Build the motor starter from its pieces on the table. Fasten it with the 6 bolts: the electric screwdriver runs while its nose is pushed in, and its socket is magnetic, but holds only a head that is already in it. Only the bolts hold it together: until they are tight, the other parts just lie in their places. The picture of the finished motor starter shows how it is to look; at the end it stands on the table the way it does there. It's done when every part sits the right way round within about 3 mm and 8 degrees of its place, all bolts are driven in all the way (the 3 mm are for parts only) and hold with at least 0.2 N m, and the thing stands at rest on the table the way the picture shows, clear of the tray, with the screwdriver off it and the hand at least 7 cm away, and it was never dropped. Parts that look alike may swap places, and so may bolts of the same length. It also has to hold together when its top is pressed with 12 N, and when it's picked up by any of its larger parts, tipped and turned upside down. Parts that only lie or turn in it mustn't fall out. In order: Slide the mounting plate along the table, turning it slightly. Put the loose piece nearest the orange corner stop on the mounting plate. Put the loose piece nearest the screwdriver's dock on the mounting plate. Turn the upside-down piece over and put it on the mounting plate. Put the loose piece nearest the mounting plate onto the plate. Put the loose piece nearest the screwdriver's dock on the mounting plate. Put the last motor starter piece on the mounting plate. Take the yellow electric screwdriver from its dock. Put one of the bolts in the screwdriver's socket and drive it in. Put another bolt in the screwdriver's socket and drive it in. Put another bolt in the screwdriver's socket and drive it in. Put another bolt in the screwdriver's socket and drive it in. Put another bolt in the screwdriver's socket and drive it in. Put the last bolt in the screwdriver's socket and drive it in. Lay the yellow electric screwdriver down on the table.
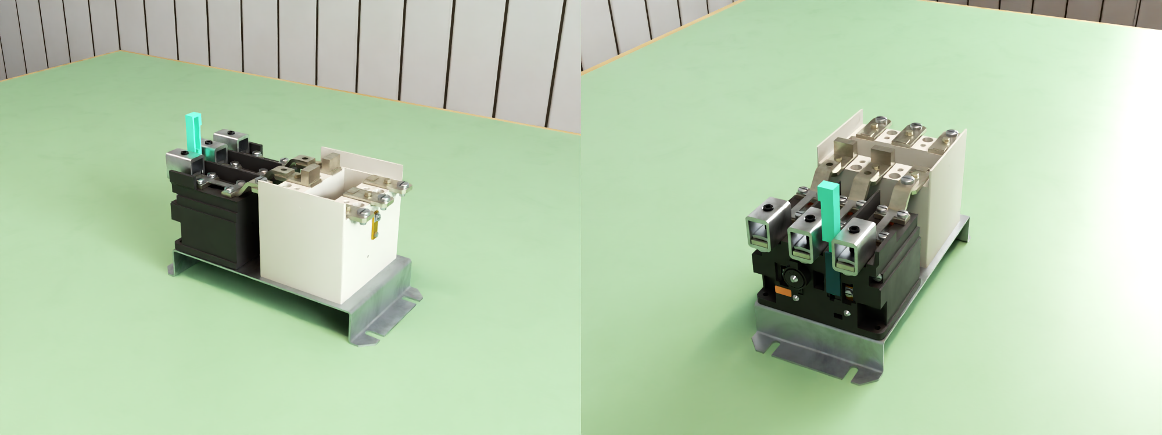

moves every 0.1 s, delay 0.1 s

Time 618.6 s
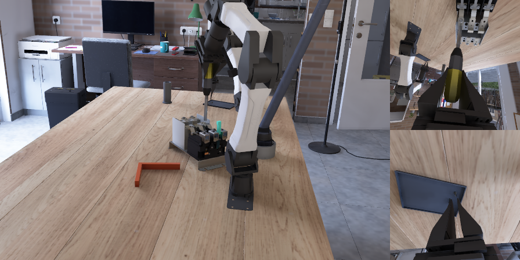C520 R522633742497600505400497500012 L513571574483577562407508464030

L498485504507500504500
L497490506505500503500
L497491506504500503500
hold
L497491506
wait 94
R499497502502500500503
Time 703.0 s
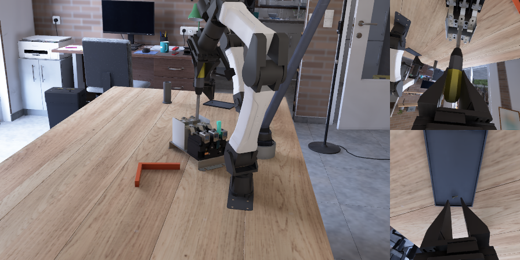C520 R525634744496600506479505402026 L506570569475576560411507454030

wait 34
R501499502502500500497
R502509503501499499500
R503519505500499498495
R504521504500498497505
R504522503
R505522501
R505519500
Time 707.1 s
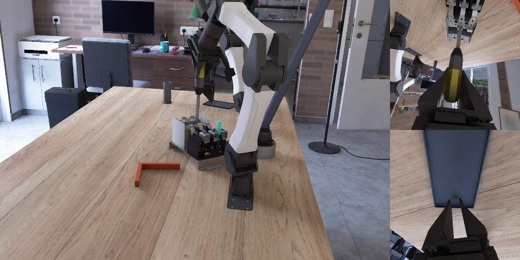C520 R525636745496600506480505402021 L506570569475576560411507454030

R505516501
hold
R504512502
R503509502
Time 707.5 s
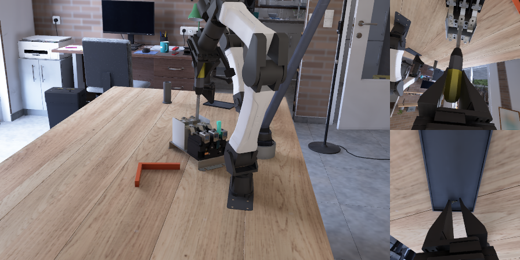C520 R526638744496600505480504402021 L506570569475576560411507454030

R501502502502500499500
R499496503502500501500
R499495503
hold
hold
hold
hold
hold
hold
hold
hold
R499495503503500501490
hold
hold
hold
hold
R500496503503500501497
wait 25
R500488503
R500475504505500501500
R501468503505503501500
R503467502506507501500
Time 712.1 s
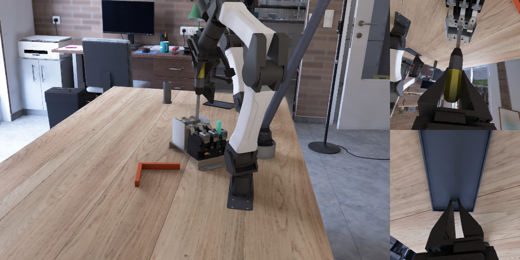C520 R526638744496600505480504402013 L506570569475576560411507454030

R505476501503516499500
R507495498498526497500
R509506496495535497500
R510509497494542497500
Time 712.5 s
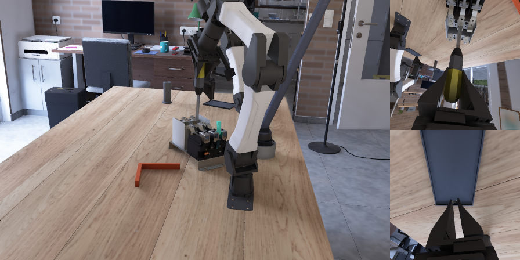C520 R525633744495600508469507405013 L506570569475576560411507454030

R510510497494545498500
R508507499496545499500
R506507501498539499500
R504513501499531499500
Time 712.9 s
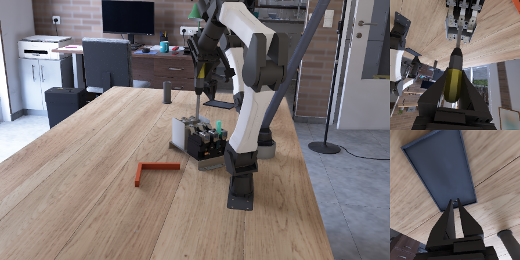C520 R527635744497600506441503419013 L506570569475576560411507454030

R504519500499522499500
R503520500
R503518501
R503516501499506499500
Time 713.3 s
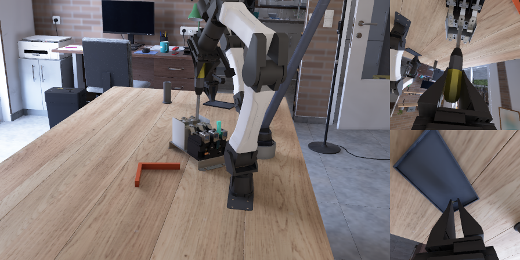C520 R527636744497600506424501435013 L506570569475576560411507454030

hold
R504514501
hold
hold
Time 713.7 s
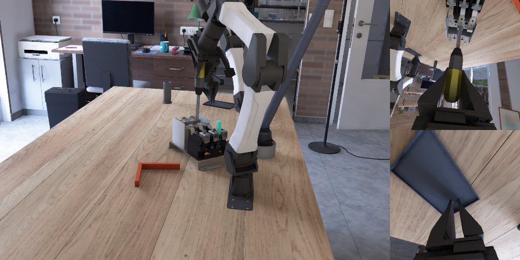C520 R527638744497600506422501437013 L506570569475576560411507454030

R504512500
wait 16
R502511499497501498500
R501512498497500499500
R501514497496500499500
R501514497496500499500
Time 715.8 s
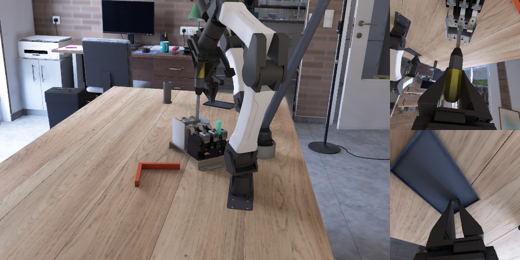C520 R527638744497600505422501437013 L506570569475576560411507454030

R501515497
R501511498497500499500
R500501501500500500500
R500494502502500500500
R500493503
hold
R500494503
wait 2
R500494503502500501504
hold
R499495503502500501506
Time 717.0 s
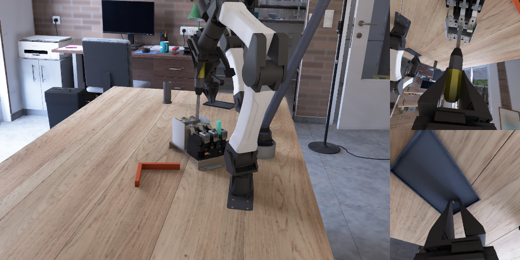C520 R526638744497600506422501437017 L506570569475576560411507454030

hold
hold
hold
hold
hold
hold
hold
hold
hold
hold
hold
hold
hold
hold
hold
hold
hold
R499495502
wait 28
R499490503503500501500
R498481505506500502500
R498476507508500503500
R498475507
R499477506
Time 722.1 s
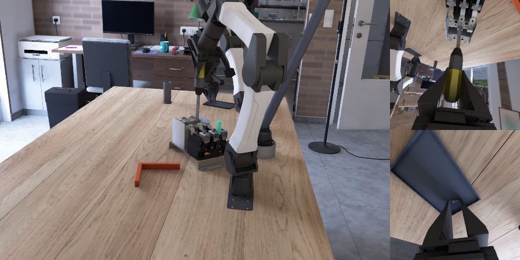C520 R526637744496600506422501437023 L506570569475576560411507454030

R500481503
R500483502504498501500
R501479502504494500500
R502477500504488499500
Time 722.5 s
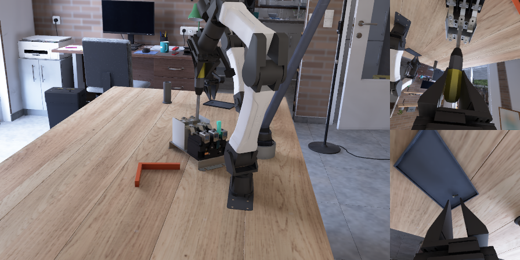C520 R526634745495599510422502437023 L506570569475576560411507454030

R505480495502480498500
R506484491501471497500
R505486490500464497500
R504489488500457496500
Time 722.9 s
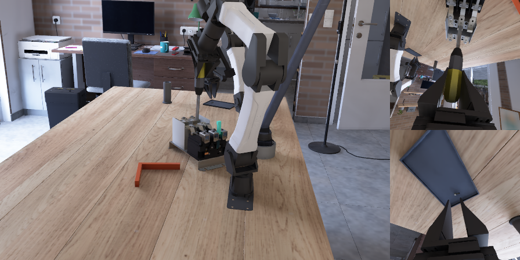C520 R527631745494599511432505427023 L506570569475576560411507454030

R502490488499453496500
R501490489500451496503
R499489491501450497500
R498489493501450498495
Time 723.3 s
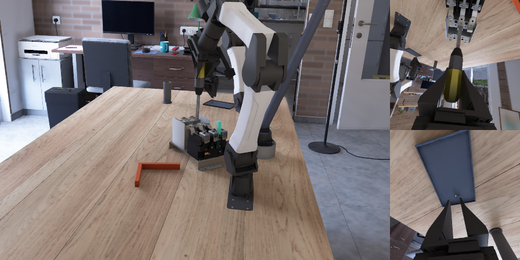C520 R527630744495599510460507409026 L506570569475576560411507454030

R497489494501449498500
R495489495501449498500
R493490494501449498500
R490491494501449498497
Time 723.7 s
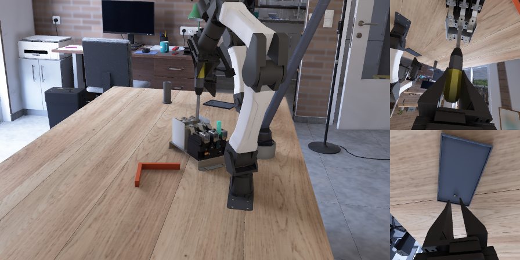C520 R527628744494599509506509401021 L506570569475576560411507454030

R487491495502451498507
R485494497504455499500
R483499500505461501500
R484510501504469501500
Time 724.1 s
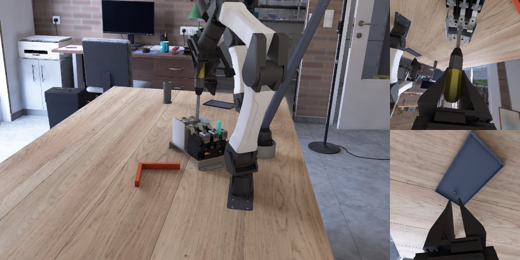C520 R525627743494599508546510412018 L506570569475576560411507454030

R486526502500479501500
R489532502498487500503
R491529501497492500500
R493525500497495500495
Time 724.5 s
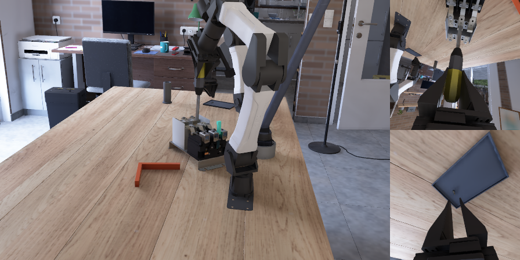C520 R523630743494600507561509421021 L506570569475576560411507454030

R494518498497496501500
R495508500499497501500
R498498502501499501500
R499493503502500501500
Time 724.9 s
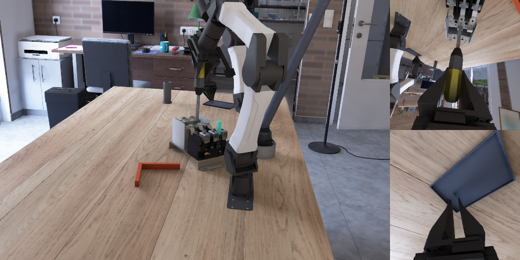C520 R523634743496600506563507422016 L506570569475576560411507454030

R500492503
R499493503
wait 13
R498500503501499501503
R499511503500499500500
R499518502500498500493
R499519502
R499521500
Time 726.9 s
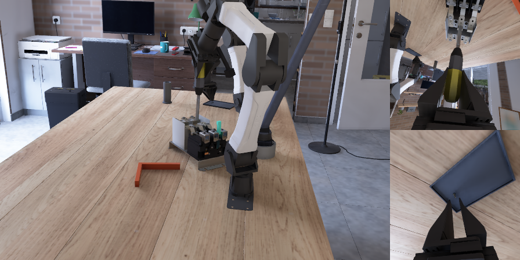C520 R523634743495600506563507422012 L506570569475576560411507454030

R500520499
R500517499
R500514500499499499500
R499513500
